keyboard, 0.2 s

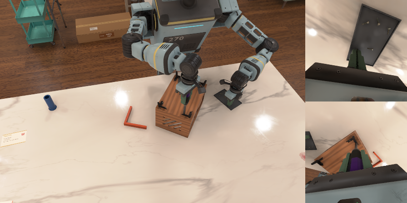R 148 802 693, 1 100 -1, -70 0 -72, 29. L 459 1064 885, 0 100 1, 78 -1 62, 2. Base. Camera 1082, -1 76 65, 100 1 0

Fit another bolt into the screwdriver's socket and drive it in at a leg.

R> x29 L> a1 r9 w1 z3
